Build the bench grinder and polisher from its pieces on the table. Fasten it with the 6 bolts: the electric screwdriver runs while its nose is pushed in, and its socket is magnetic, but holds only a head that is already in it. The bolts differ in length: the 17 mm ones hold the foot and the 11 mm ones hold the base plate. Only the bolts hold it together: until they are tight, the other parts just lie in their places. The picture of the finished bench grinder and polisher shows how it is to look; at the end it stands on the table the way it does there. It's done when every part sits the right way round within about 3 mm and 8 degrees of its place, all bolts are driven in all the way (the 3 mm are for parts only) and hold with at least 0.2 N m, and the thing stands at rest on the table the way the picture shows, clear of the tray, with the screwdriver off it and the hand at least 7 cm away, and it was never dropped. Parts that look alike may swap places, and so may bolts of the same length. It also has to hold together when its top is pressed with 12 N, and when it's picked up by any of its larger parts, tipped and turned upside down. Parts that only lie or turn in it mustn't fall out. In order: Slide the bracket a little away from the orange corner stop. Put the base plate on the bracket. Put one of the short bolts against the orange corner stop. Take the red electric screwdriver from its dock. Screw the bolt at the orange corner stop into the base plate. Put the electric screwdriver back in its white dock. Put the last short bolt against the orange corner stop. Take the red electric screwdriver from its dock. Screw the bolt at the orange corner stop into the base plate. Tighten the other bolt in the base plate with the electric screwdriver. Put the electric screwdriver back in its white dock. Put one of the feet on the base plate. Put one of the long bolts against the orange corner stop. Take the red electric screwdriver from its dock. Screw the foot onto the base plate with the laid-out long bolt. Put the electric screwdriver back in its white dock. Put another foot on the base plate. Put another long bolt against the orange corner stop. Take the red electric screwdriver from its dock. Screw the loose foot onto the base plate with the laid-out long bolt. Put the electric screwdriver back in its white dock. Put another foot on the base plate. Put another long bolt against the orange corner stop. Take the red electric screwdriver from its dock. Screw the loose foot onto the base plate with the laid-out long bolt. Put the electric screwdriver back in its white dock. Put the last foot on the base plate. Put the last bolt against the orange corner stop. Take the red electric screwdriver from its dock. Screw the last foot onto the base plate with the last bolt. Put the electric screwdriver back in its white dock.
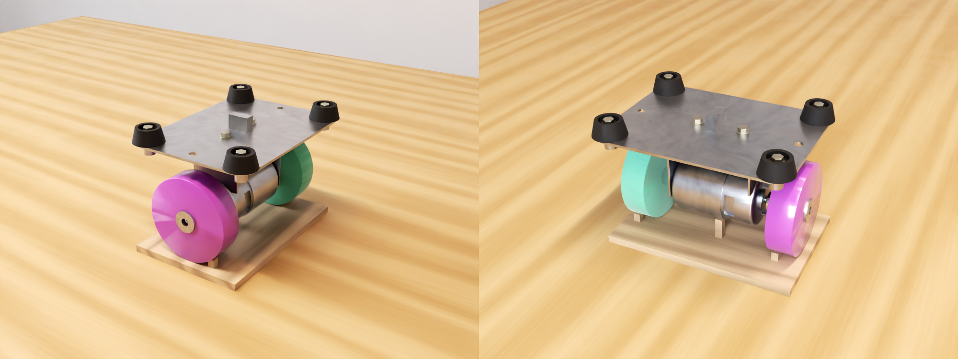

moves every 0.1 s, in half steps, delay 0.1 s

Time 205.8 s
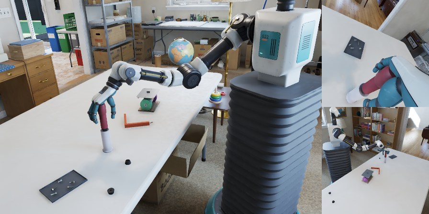C525 R434629499496600492420492440065t515507625i523587625m506586625r490540566l478540559e528599542

hold
hold
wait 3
Rt500508500i500491500m500492500
Rt500511500i500487500m500488500
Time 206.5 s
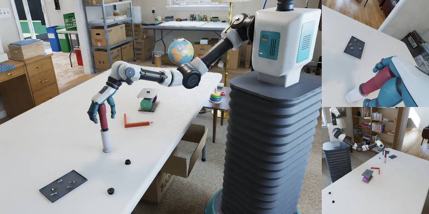C525 R434629499496600492420493440064t515507625i523586625m506586625r490540566l478540559e528599542

Rt500511500i500488500m500488500
Rt500509500i500495500m500495500
Rt500503500i500497500m500496500
Rt500503500
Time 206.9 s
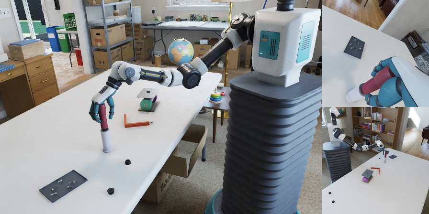C525 R434629499496600492420493440038t515520625i523573625m506574625r490540566l478540559e528599542

Rt500503499i500498500
Rt500510498i500495500m500495499r500500498l501500498
Rt500501500i500499500m500499500r500500499l501500500
Ri500501500r500500501
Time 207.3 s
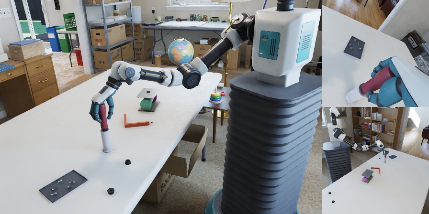C525 R433629499496600492420493440030t515526624i523570625m506571625r490540565l479539559e528599542

Rt500501501i500501500
Rt500504500i500501500
Rt500505500
Rt500505500
hold
